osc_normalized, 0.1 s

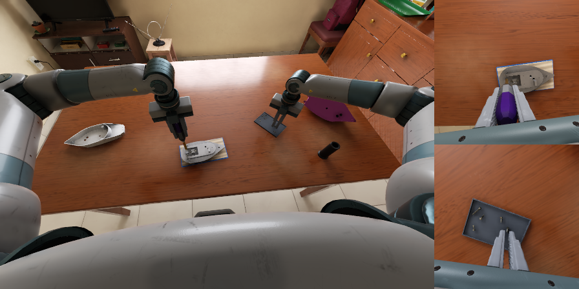R 586 -356 30, -1 1 -100, -63 -78 0, 9. L 484 104 161, 0 0 -100, 13 -99 0, 29. Base. Camera 123 -7 676, 50 -5 -86, -9 -100 0

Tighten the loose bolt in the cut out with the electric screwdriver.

[0.000, 0.000, 0.000, 0.000, 0.000, 0.000, 0.85, 0.000, 0.000, -0.019, 0.000, 0.000, 0.000, 0.70, 0.000, 0.000, 0.000]
